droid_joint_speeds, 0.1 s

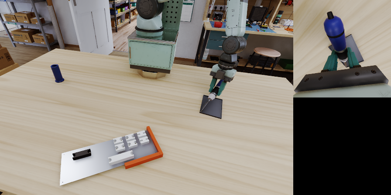R joints -79 54 -17 111 17 18 81, 212 361 817, 13 -6 -99, 48 87 1, 32. Camera 897 161 1247, -77 -16 -61, -23 97 3

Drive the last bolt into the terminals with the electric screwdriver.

[0.04, 0.00, 0.00, 0.00, -0.01, -0.01, -0.03, 1.00]
